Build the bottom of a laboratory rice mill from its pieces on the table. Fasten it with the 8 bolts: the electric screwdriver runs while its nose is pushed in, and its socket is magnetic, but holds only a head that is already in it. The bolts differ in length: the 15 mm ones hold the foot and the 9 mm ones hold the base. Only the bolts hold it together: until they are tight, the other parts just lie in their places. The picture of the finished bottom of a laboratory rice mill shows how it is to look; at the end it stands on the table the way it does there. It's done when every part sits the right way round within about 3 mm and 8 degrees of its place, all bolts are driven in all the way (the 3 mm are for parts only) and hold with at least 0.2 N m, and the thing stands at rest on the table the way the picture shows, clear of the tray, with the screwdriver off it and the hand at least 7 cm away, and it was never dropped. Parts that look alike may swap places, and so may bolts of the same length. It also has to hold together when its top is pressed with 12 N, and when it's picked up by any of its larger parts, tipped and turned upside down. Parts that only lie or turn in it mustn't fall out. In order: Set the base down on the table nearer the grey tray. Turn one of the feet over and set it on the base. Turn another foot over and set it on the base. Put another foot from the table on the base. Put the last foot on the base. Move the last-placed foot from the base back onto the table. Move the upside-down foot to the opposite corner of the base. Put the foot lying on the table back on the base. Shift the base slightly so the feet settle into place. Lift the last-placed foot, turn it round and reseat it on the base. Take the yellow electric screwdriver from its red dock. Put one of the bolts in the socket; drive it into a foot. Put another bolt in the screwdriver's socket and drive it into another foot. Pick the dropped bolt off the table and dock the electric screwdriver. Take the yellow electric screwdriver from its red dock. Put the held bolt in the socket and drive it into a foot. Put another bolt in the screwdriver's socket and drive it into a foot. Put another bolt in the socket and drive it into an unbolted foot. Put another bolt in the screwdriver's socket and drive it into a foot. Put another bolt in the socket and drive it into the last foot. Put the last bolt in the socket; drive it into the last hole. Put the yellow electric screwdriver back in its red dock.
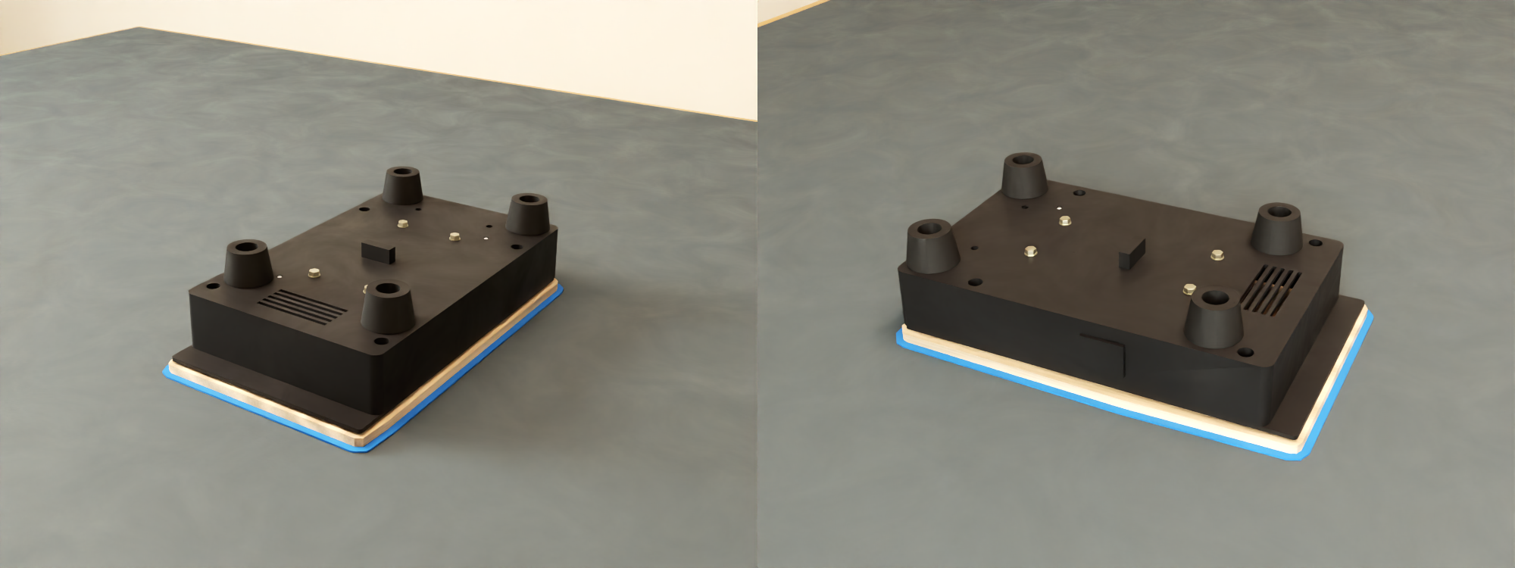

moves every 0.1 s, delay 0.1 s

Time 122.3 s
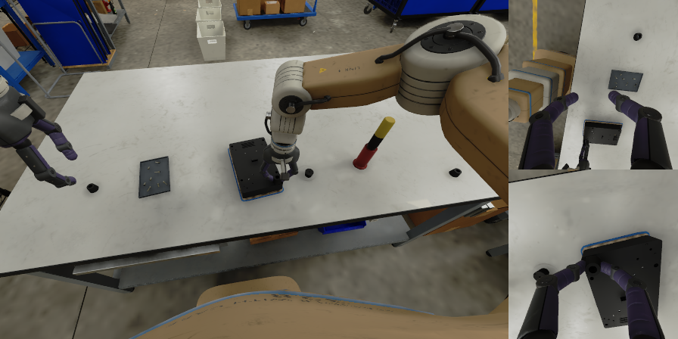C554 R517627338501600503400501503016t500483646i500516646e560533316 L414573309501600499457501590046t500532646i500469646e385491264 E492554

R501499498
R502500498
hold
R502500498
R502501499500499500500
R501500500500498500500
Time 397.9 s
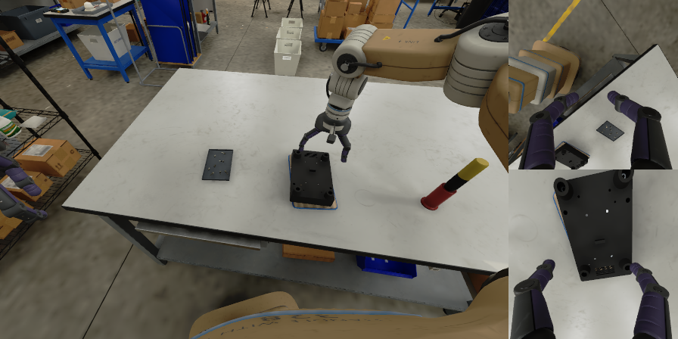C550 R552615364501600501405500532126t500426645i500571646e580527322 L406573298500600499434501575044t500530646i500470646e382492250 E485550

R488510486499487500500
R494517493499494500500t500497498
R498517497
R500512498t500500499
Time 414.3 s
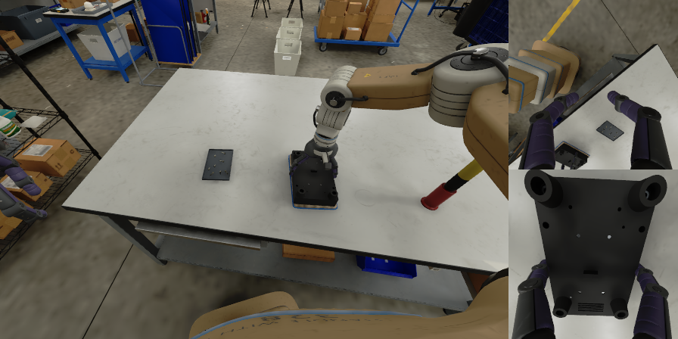C550 R548632359501600500400501509124t500427647i500568647e580536322 L406573298500600499434501575044t500530646i500470646e383492250 E485550

R501499498500498500500t500520505i500468503
R501501499t500517503i500471503
R500500499501499500500t500515503i500475503
Rt500512502i500475503
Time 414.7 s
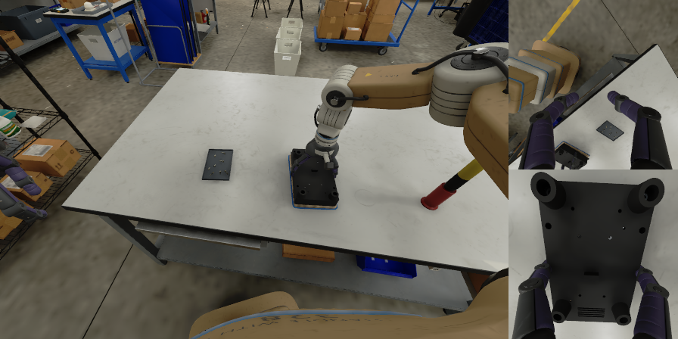C550 R549631358500600499400500506119t500432648i500568647e580536322 L406573298500600499434501575044t500530646i500470646e382492250 E485550

Rt500509502i500482504
R500499499t500507501i500486502
Rt500504501i500490502
Rt500502501i500492501
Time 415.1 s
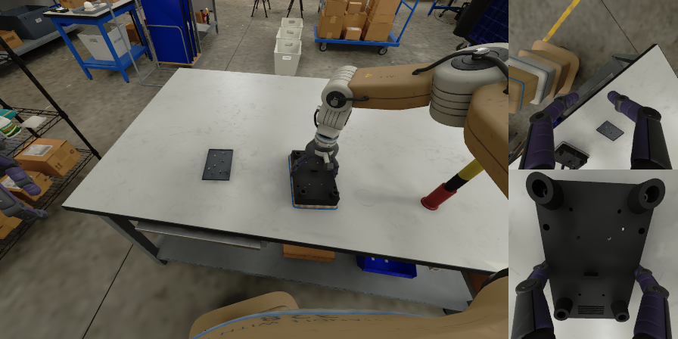C550 R549632358500600499400500506118t500431647i500566647e580536322 L406573298500600499434501575044t500530646i500470646e383492250 E485550

Rt500502501i500495501
Rt500502501i500496501
Ri500497500
Rt500502500i500498500e504529497
hold
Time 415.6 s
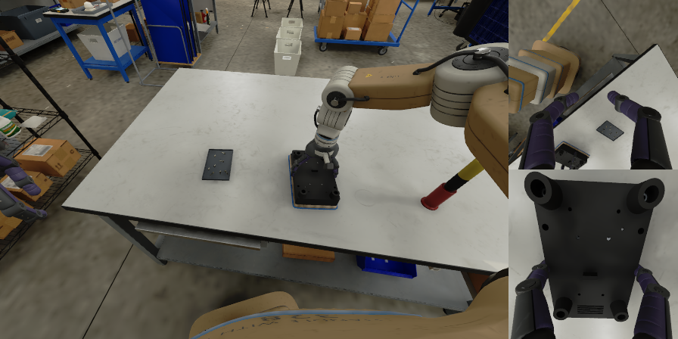C550 R548632359500600500400500506120t500429646i500566647e580536322 L406573298500600499434501575044t500530646i500470646e382492250 E485550

Rt500501500
hold
Ri500500501
Ri500496501
hold
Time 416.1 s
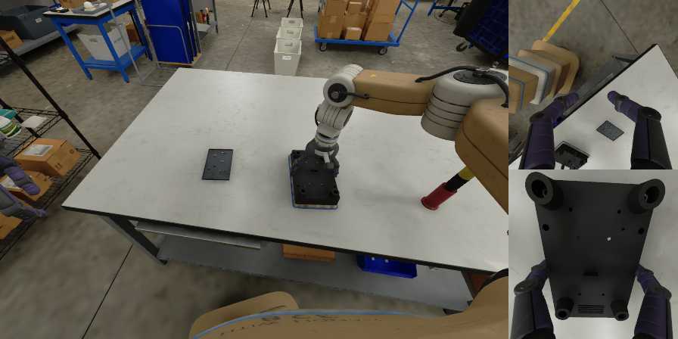C550 R549631358500600500400500506122t500429646i500568646e582543321 L406572298500600499434501575044t500530646i500470646e383492250 E485550

hold
Ri500497500
R501499498
hold
Ri500497501
R500499497
R500499496501499501500
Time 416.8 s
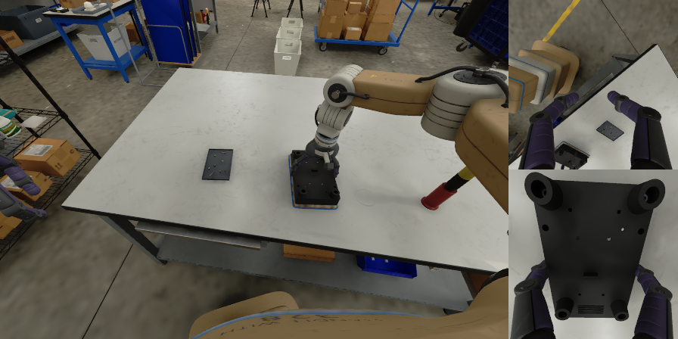C550 R549632358500600500400500506121t500429646i500567646e582543321 L406572298500600499434501575044t500530646i500470646e383492250 E485550

R500498496
hold
R500499498
hold
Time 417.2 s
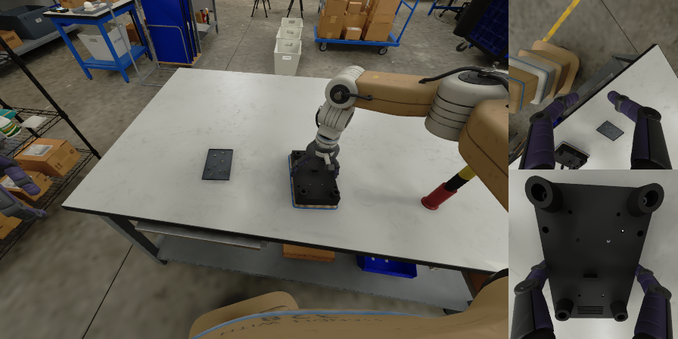C550 R549632357500600501400499505121t500429646i500566646e583543321 L406572298500600499434501575044t500530646i500470646e383492250 E485550

R500499499500502500500
hold
R500498498500500500500
hold
R500499499
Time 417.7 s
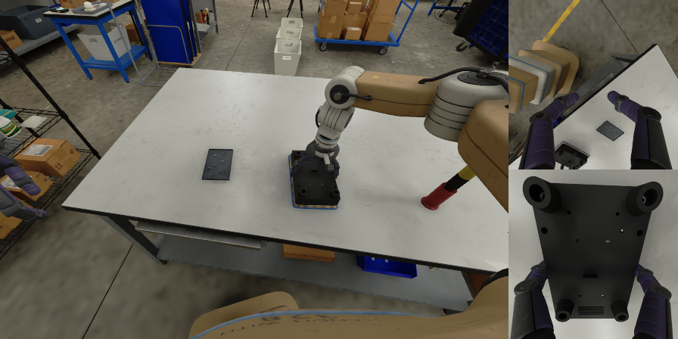C550 R549632357500600501400499506121t500429646i500566646e583543321 L406572298500600499434501575044t500530646i500470646e383492250 E485550

hold
hold
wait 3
Re499513498
hold
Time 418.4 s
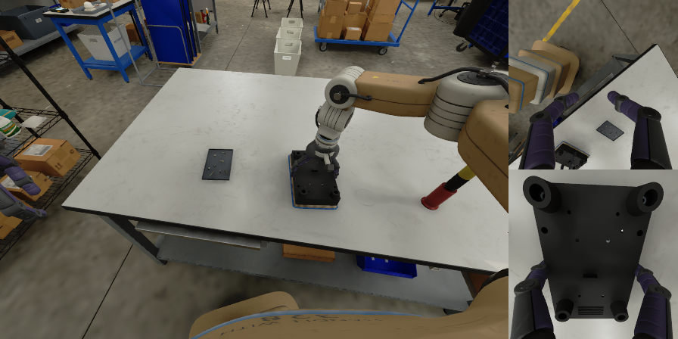C550 R548632358500600501400499506121t500429646i500566646e583543321 L406572298500600499434501575044t500530646i500470646e383492250 E485550

hold
R501498498500499500500
R501499498
hold
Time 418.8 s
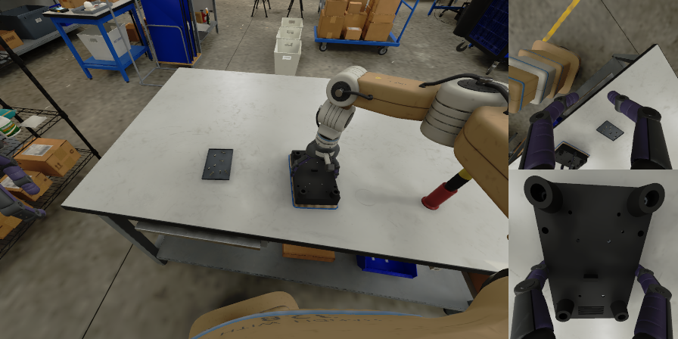C550 R549631357499600501400499505121t500429646i500567646e584546320 L406572298500600499434501575044t500530646i500470646e383492250 E485550

hold
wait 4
R500499498501500501500
R500499497501500502500
hold
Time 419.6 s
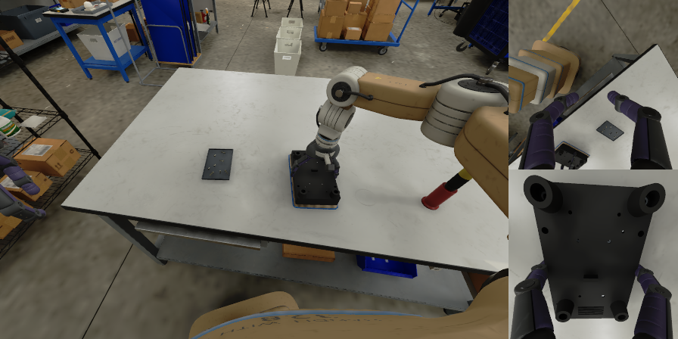C550 R549632357499600501400499505121t500429646i500567646e584546320 L406572298500600499434501575044t500530646i500470646e383492250 E485550

R501499497
hold
hold
R500498499501502501500
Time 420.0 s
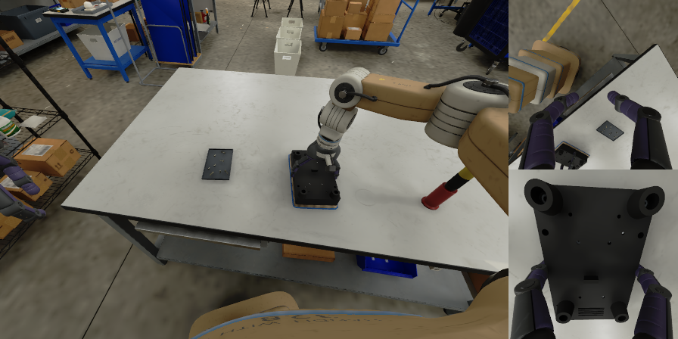C550 R549632357498600501400498505121t500429646i500567646e586547320 L406572298500600499434501575044t500530646i500470646e383492250 E485550

R500499499
R500499498500500500500
hold
R500499499500499500500
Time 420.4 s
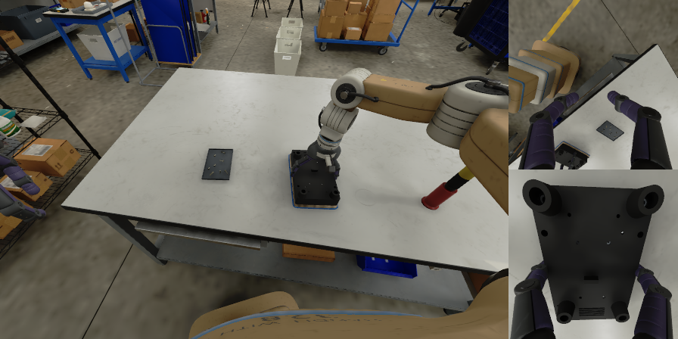C550 R549632357497600502400497507121t500429646i500567646e586547319 L406572298500600499434501575044t500530646i500470646e383492250 E485550

hold
hold
hold
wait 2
Re496511499
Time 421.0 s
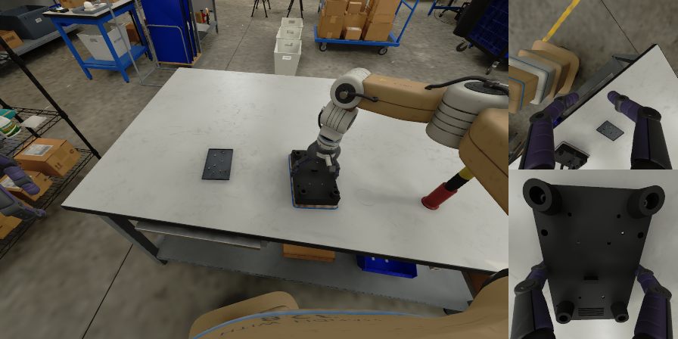C550 R549632357497600502400497506121t500429646i500567646e586547320 L406572298500600499434501575044t500530646i500470646e383492250 E485550

hold
hold
hold
hold
hold
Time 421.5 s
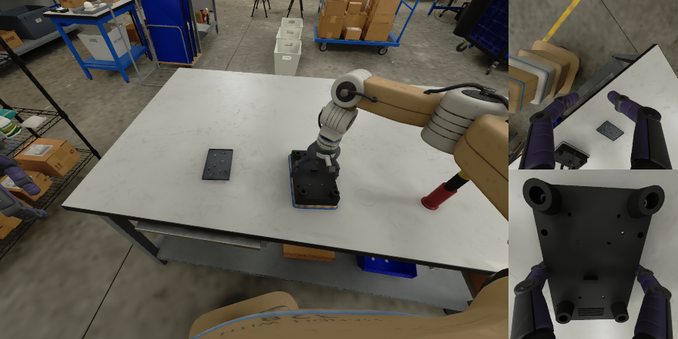C550 R548632357497600502400497506121t500429646i500566646e586550319 L406572298500600499434501575044t500530646i500470646e383492250 E485550

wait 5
R501498498
R501499497
hold
R500499498500499501500
hold
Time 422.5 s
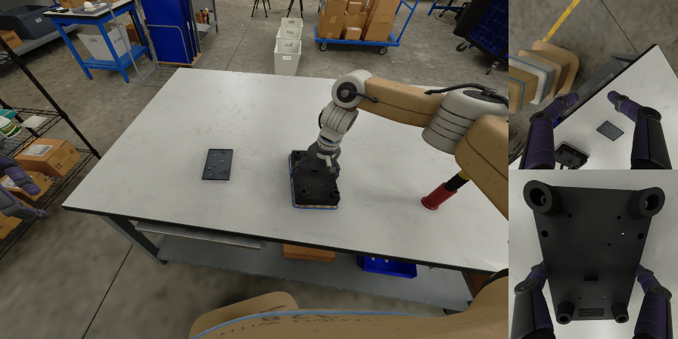C550 R549632356497600502400497506121t500429646i500567646e586550319 L406572298500600499434501575044t500530646i500470646e383492250 E485550

hold
R500498499500501500500
R500498499500502500500
R500499498500502500500
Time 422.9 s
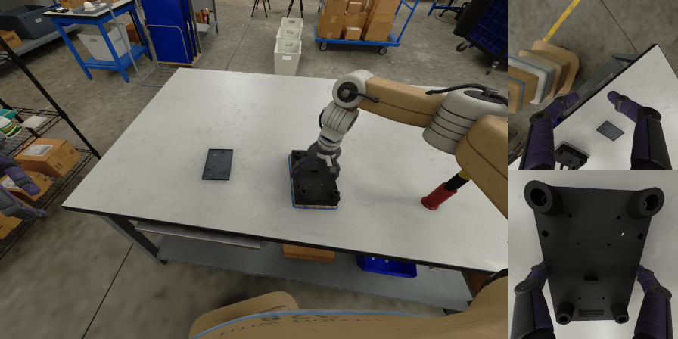C550 R549632357496600502400496506121t500429646i500567646e587550319 L406572298500600499434501575044t500530646i500470646e383492250 E485550

hold
R500499499500500500500
R500498499500499500500
hold
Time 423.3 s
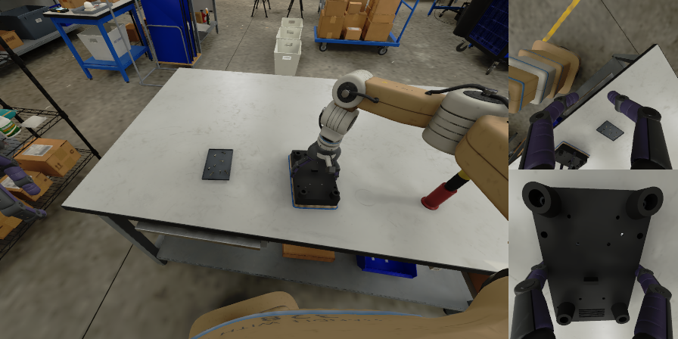C550 R549632356496600502400496507121t500429646i500567646e587550319 L406572298500600499434501575044t500530646i500470646e383492250 E485550

hold
R500499499
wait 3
Re497506499
hold
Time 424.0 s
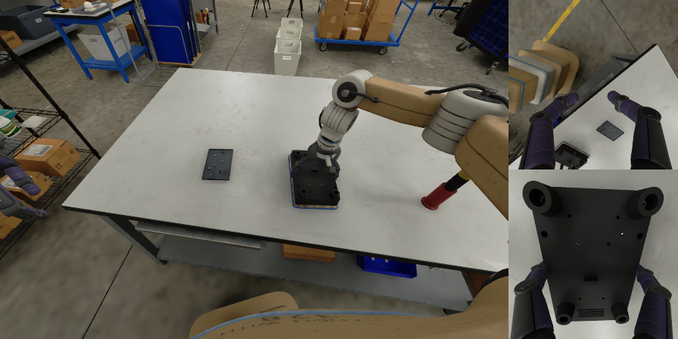C550 R549632357496600502400496506121t500429646i500567646e586550319 L406572298500600499434501575044t500530646i500470646e383492250 E485550

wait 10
R500499498
hold
R500499498500499500500
hold
R500498498500499500500
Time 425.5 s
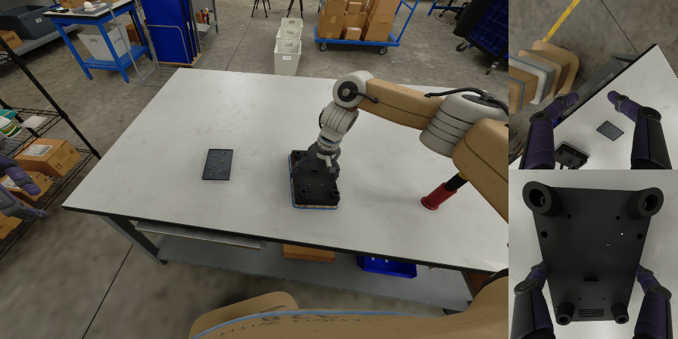C550 R548632356496600502400496506121t500429646i500567646e586552318 L406573298500600499434501575044t500530646i500470646e382492250 E485550

R500498498500500500500
R500499498500502500500
R500499499500503500500
hold
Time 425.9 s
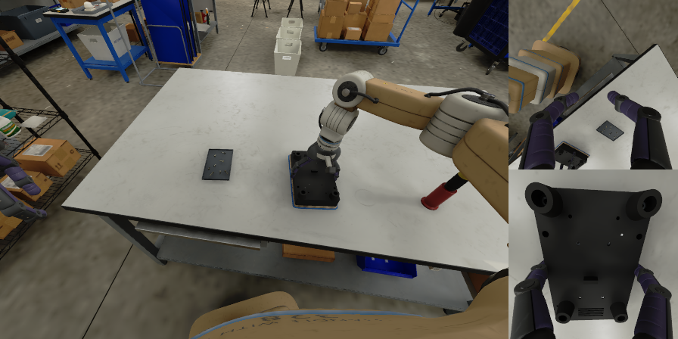C550 R548632356496600501400496507121t500429646i500566646e586552318 L406573298500600499434501575044t500530646i500470646e383492250 E485550

hold
R500499499500499500500
hold
R500498499500499500500
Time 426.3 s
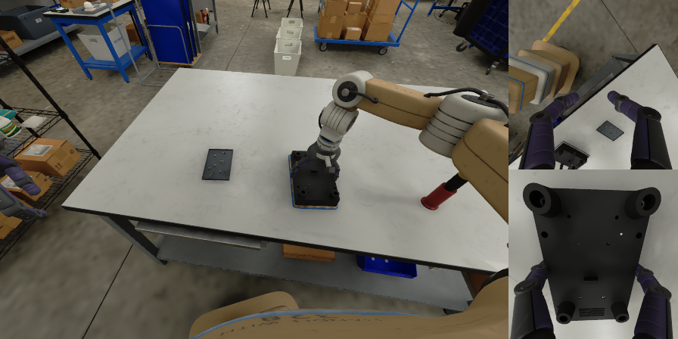C550 R548632356496600501400496507121t500429646i500566646e586552319 L406572298500600499434501575044t500530646i500470646e382492250 E485550

hold
hold
R501499498
hold
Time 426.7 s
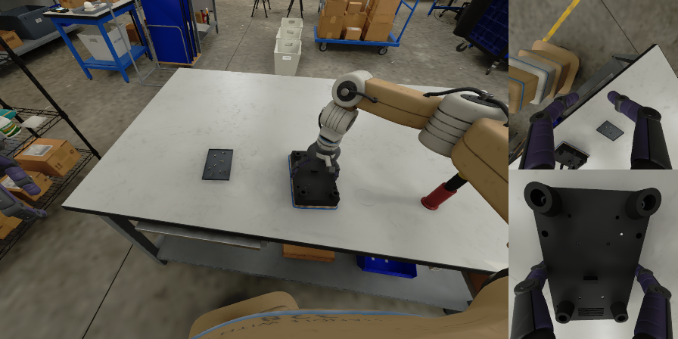C550 R548632356496600501400496506121t500429646i500566646e586552319 L406573298500600499434501575044t500530646i500470646e383492250 E485550

hold
hold
hold
hold
hold
hold
hold
hold
hold
hold
hold
hold
hold
Ri500497501
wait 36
R500499499i500499500
Rt500499500i500501500
Rt500497500i500503500
Rt500495500i500504500
Rt500496499i500506500
Rt500499500
Rt500501500
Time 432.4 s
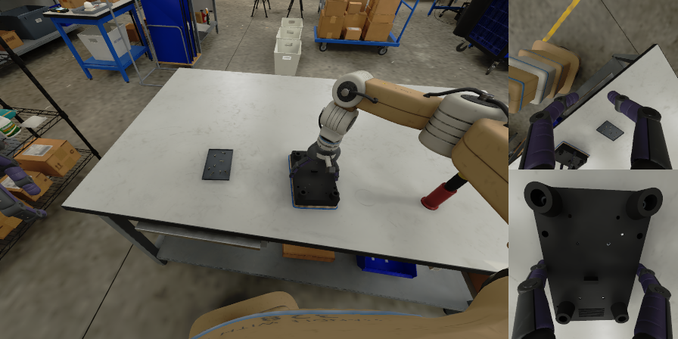C550 R549633356496600501400496506126t500424646i500573646e586552319 L406573298500600499434501575044t500530646i500470646e382492250 E485550

Ri500500501
Rt500496498i500504498
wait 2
Ri500502499
hold
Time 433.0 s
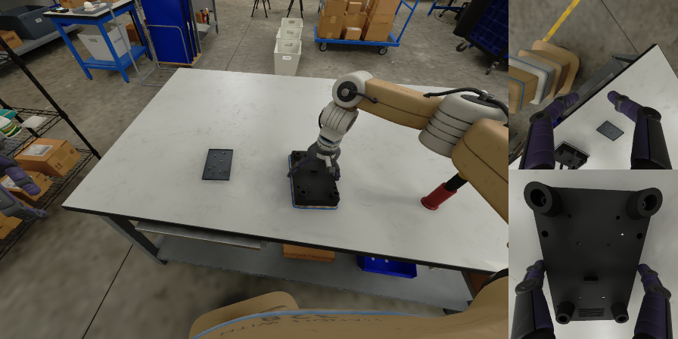C550 R548633356496600501400496506126t500421644i500578644e586552319 L406573298500600499434501575044t500530646i500470646e382492250 E485550

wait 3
Rt500496497i500504497
hold
Ri500504498e499496501
hold
hold
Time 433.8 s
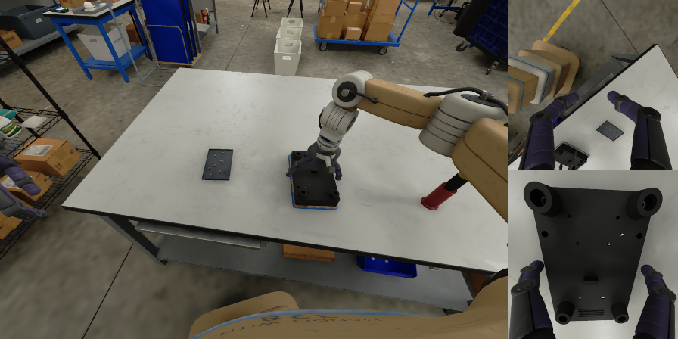C550 R548632356496600501400496507126t500417641i500582642e586551319 L406572298500600499434501575044t500530646i500470646e383492250 E485550

R500498498
R500495498
R500491498
R500485499e499488502
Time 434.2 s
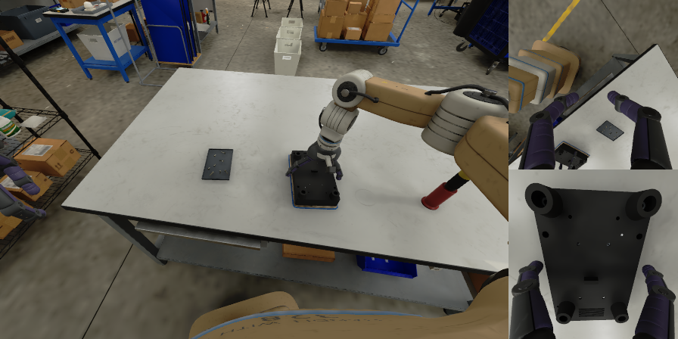C550 R548632356496600501400496507126t500416641i500583641e586550319 L406572298500600499434501575044t500530646i500470646e383492250 E485550

R500479499
R499475498
R500475498
R500479499
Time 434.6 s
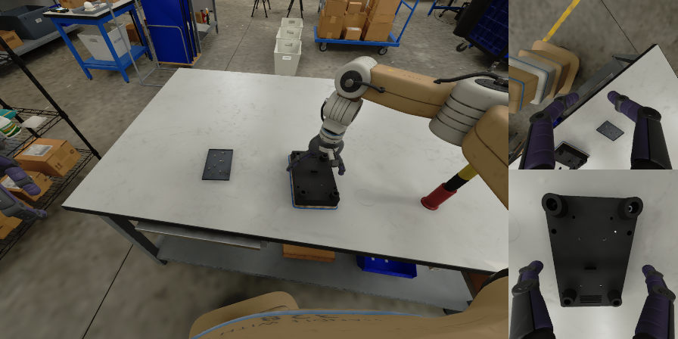C550 R548624356496600501400496506126t500416641i500583641e587545319 L406573298500600499434501575044t500530646i500470646e382492250 E485550

R500484499
R500490499
hold
hold
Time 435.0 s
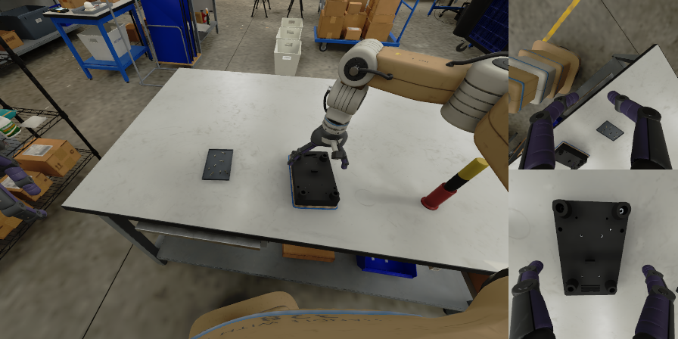C550 R548618356496600501400496507126t500416641i500583641e588539320 L406573298500600499434501575044t500530646i500470646e383492250 E485550

hold
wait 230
R501498499t500507504i500493504
R503496503500497500500t500513505i500487505e496493501
R506493508500493499500i500487505
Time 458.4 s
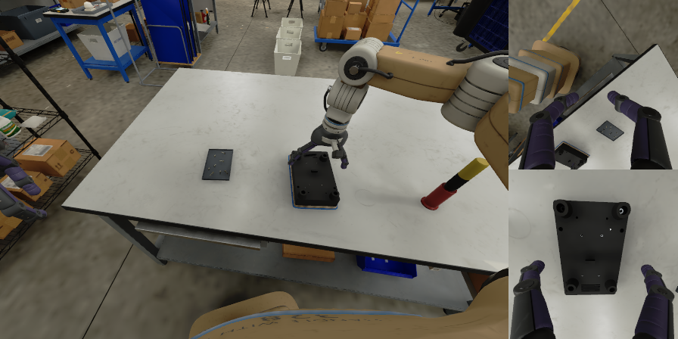C550 R549618356497600501400496506126t500420643i500580643e588538320 L406573298500600499434501575044t500530646i500470646e382492250 E485550

R511489516500487499500t500507502i500490502e488483503
R516486522500482498500t500502501i500486501e483478504
R517483526501480498500t500502500i500488500e476477504
R518483526501480498500t500505500i500489500
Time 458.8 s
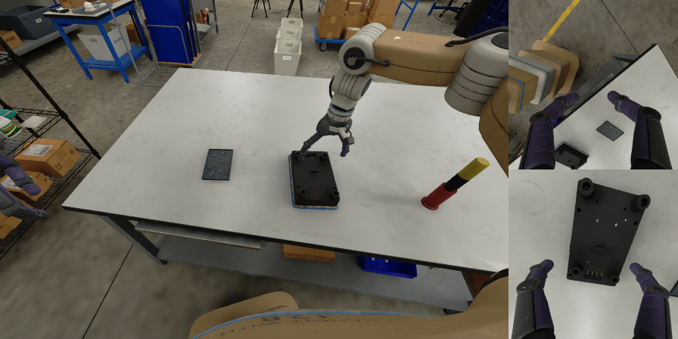C550 R554613364498600500401498485116t500430646i500563647e584530321 L406572298500600499434501575044t500530646i500470646e382491250 E485550

R514489522501483498500t500511500i500489500
R511502514501488498500t500511500i500488500
R506510507501494499500t500509500i500489500
R503516501501498499500t500507500i500489500e493509501
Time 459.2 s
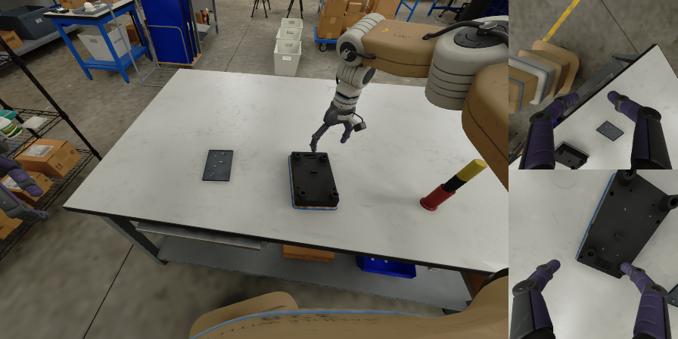C550 R560612373500600500407500464091t500442646i500549647e574529322 L406574298500600499434501575044t500530646i500470646e382493250 E485550

R502514498t500507500i500488500
R501509497t500508500i500488500
R500504498t500509500i500495500
Rt500510500i500496500
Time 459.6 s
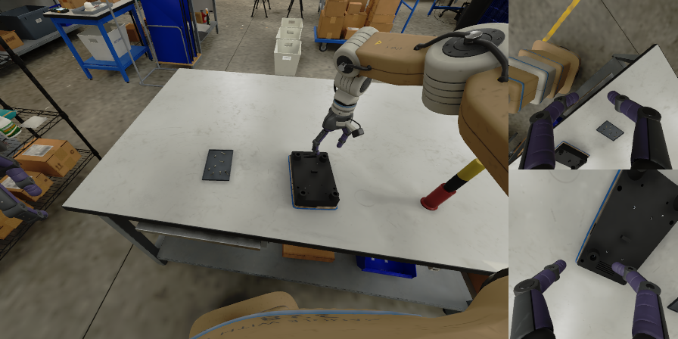C550 R560618374501600501407501463068t500451646i500536647e574531323 L406573298500600499434501575044t500530646i500470646e382492250 E485550

Rt500509500
Rt500510500
Rt500505499i500490498
Rt500516497i500473493
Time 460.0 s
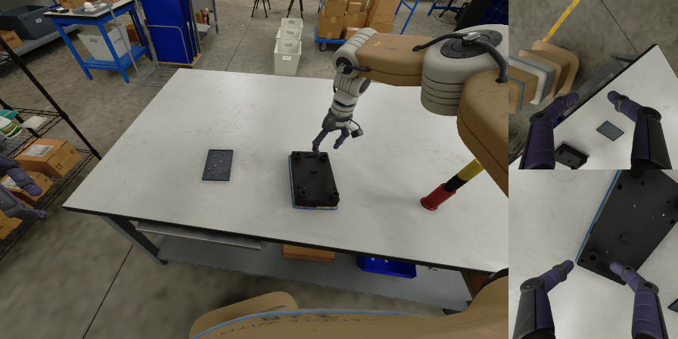C550 R560618374501600501407501463054t500463646i500533647e573532323 L406573298500600499434501575044t500530646i500470646e382492250 E485550

Rt500526493i500462485
Rt500499501i500509502
hold
hold
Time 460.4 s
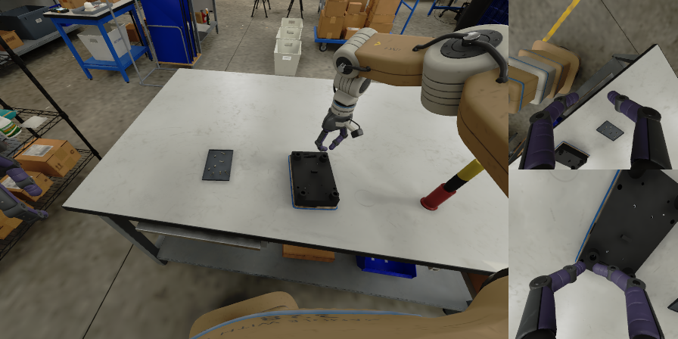C550 R560618374501600501407501463022t500476644i500514643e573532323 L406573298500600499434501575044t500530646i500470646e382492250 E485550

hold
hold
hold
Ri500501500
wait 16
R500501497
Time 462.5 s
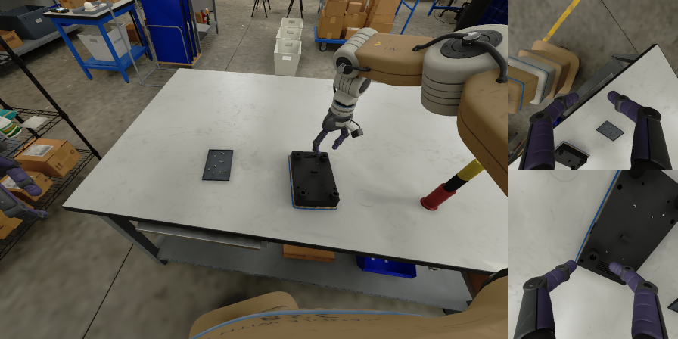C550 R560618374501600501407501463050t500466646i500533647e573532323 L406573298500600499434501575044t500530646i500470646e382492250 E485550

R500503497t500501500i500499500
R501507497t500504499i500494499
R501510497t500507499i500490498
R501510497t500509498i500487497
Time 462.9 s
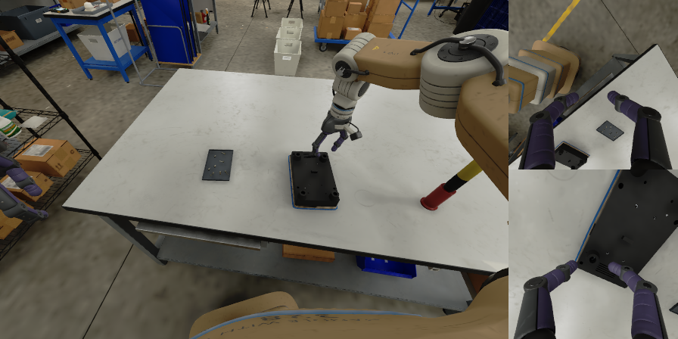C550 R560621374501600501407501463044t500469646i500530646e574533323 L406573298500600499434501575044t500530646i500470646e382492250 E485550

R500509497i500491498
R500509497t500497501i500505502
R500507498t500495502
R501505498
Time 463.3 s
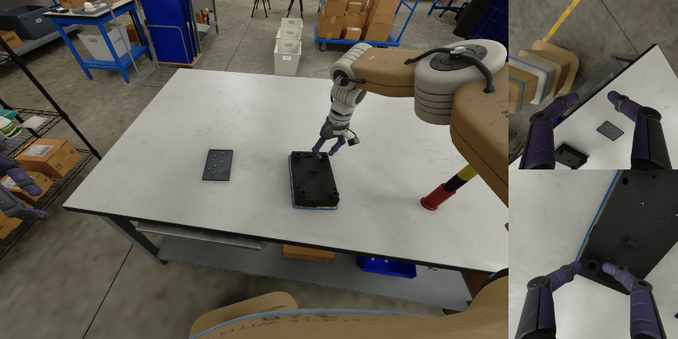C550 R560625373501600501407501463034t500473645i500524646e573536323 L406573298500600499434501575044t500530646i500470646e382492250 E485550

R501503498
hold
R500499498
Rt500505500i500495500
Ri500494500
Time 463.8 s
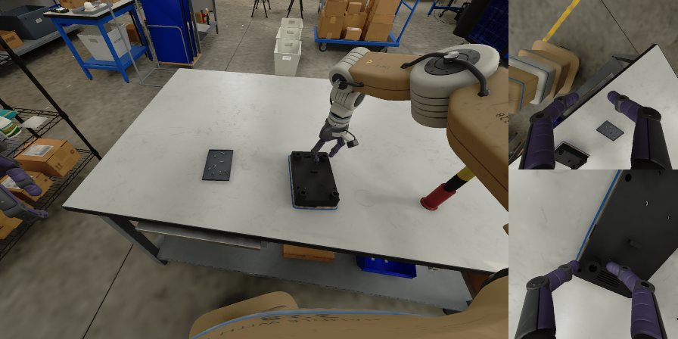C550 R560627374501600501407501463041t500470646i500528647e572537323 L406573298500600499434501575044t500530646i500470646e382492250 E485550

Rt500506500
Rt500505500i500494500
Rt500505500i500494500
Rt500505500i500494500
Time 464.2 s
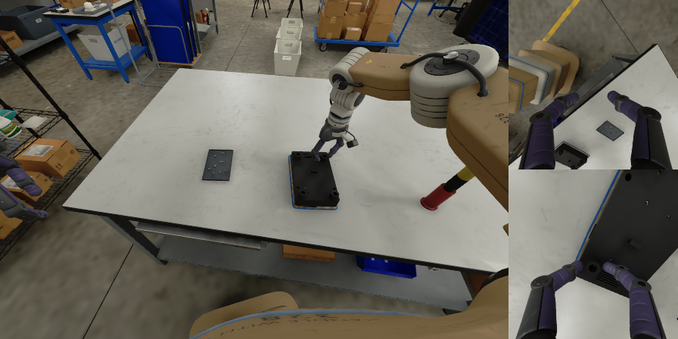C550 R560627374501600501407501463028t500477646i500522647e572537323 L406573298500600499434501575044t500530646i500470646e382492250 E485550

Rt500505500i500494500
Rt500502499i500497499
Rt500505498i500492497
Rt500508497i500487495
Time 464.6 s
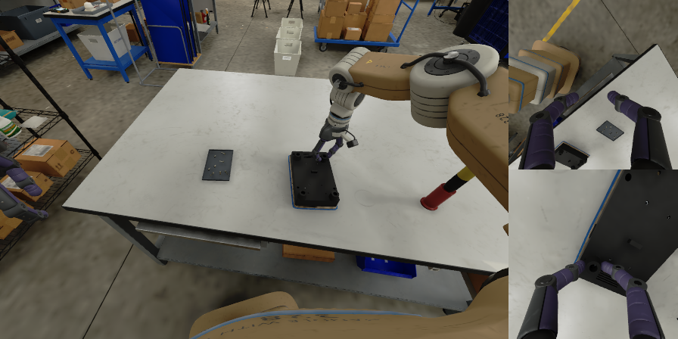C550 R560627374501600501407501463022t500480647i500519648e572537323 L406573298500600499434501575044t500530646i500470646e382492250 E485550

Rt500509497i500486495
R501497497t500510497i500486495
R501495497
R501492498
